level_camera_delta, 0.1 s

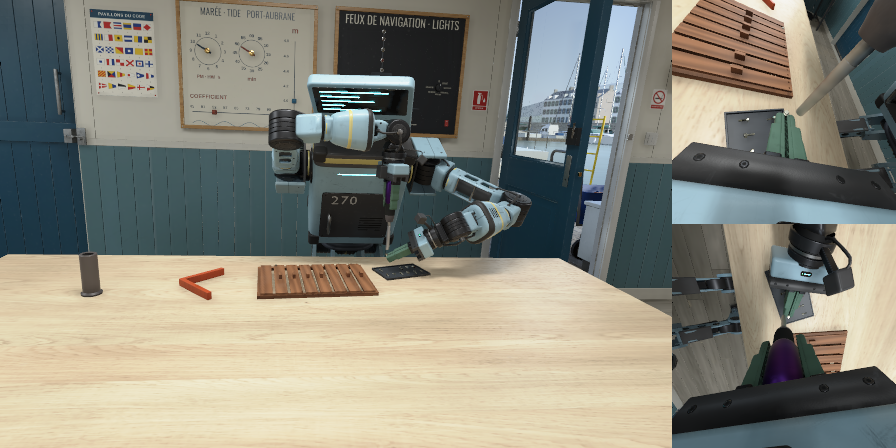R 168 229 1235, -1 100 0, 32 0 -95, 34. L 179 388 1224, -85 51 12, 3 -19 98, 2. Base. Camera 1194, 1 23 97, 100 -4 0

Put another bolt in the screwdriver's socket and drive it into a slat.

R500500500500500500466 L498500501500500500498 B500500500
